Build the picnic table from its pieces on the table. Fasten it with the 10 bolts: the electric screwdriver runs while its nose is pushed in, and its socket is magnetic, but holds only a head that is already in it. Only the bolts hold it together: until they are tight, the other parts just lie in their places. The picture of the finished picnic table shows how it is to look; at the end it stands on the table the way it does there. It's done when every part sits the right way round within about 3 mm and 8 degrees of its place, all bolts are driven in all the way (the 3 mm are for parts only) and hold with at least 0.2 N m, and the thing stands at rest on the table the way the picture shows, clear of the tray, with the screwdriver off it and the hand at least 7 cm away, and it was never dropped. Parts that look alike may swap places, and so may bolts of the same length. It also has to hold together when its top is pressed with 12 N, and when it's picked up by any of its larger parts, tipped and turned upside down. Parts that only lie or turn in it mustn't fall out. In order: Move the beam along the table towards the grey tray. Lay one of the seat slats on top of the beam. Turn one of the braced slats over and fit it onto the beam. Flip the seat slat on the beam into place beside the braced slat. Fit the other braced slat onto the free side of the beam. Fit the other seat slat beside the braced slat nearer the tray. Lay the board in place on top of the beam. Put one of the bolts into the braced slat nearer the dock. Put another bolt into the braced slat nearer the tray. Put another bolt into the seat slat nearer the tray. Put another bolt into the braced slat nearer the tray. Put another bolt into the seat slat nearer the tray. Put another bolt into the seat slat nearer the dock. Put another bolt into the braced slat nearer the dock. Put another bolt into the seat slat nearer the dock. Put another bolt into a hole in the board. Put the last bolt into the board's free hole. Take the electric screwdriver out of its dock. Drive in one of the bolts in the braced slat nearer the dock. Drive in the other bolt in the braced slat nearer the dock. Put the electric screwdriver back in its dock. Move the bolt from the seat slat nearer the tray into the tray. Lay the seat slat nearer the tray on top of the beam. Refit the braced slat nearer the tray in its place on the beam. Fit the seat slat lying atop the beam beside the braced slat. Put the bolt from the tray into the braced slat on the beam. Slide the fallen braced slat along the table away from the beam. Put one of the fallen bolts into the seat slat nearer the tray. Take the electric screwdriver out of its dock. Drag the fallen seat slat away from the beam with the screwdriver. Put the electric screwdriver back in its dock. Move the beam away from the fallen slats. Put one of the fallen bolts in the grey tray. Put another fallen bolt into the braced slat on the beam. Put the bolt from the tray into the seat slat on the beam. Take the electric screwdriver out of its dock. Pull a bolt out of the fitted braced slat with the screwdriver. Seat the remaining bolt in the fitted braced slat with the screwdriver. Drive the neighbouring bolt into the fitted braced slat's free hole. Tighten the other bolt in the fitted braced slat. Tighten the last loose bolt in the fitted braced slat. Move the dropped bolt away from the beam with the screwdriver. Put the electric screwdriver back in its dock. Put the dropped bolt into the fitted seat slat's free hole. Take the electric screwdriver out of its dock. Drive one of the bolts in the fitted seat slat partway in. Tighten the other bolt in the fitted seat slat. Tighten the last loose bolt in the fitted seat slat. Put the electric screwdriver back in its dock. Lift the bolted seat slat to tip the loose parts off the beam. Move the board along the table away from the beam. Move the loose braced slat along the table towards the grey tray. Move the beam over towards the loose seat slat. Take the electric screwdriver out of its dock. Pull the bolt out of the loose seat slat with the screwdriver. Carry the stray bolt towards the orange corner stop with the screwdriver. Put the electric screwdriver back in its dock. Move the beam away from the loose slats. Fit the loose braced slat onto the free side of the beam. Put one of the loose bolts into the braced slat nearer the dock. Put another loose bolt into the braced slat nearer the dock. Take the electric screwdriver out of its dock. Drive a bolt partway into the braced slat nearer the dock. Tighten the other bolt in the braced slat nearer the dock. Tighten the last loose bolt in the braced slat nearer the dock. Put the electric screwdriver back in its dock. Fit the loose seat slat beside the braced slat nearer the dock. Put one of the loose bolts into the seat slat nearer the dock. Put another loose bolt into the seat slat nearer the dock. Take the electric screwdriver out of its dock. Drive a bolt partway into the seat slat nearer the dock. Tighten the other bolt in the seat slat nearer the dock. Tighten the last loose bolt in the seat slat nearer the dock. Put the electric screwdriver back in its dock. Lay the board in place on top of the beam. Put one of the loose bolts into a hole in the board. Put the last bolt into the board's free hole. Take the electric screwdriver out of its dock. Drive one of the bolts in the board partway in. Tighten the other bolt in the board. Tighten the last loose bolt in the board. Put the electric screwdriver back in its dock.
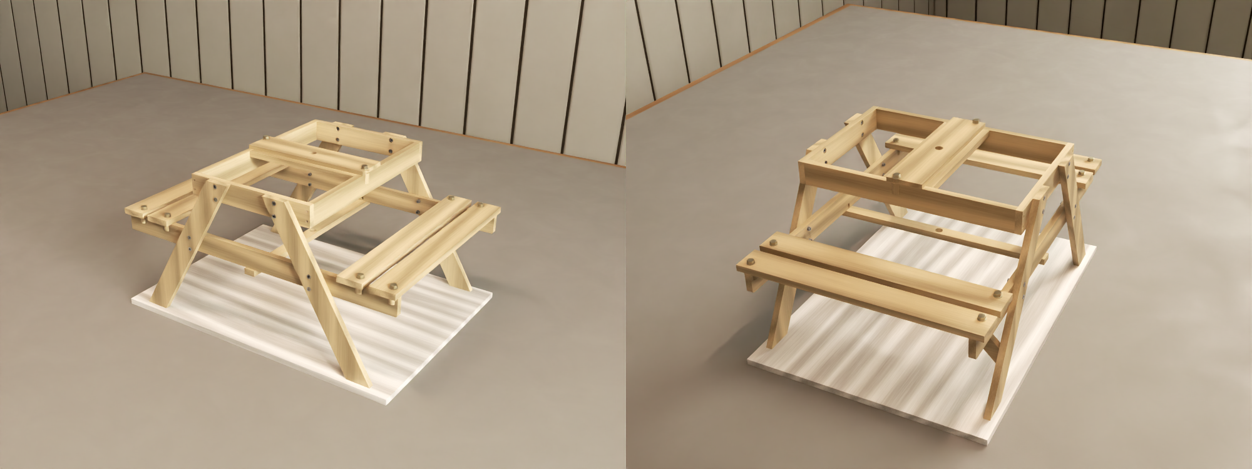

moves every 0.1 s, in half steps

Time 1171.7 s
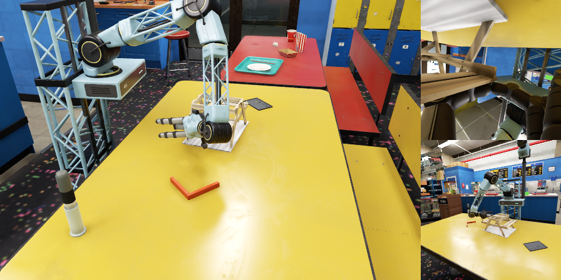C530 R469650567449522583416508447000t500487658i530616665m500509660r470610668e491537570

hold
Rm500501500
Rt500498500i500503498m500503500r500505497
Ri500505496r500508494
Ri500506495r500510493
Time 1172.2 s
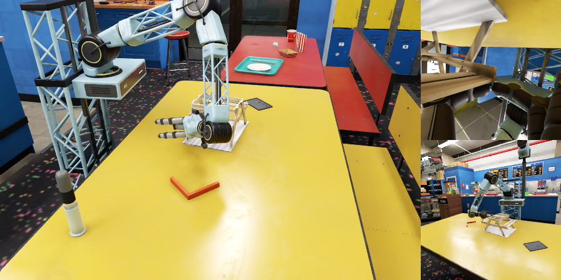C530 R469650567449522583416508447003t500486658i530619662m500512660r470616664e491537570

Ri500505495r500509493
Rr500506495
Ri500503497r500503497
Rr500504497
hold
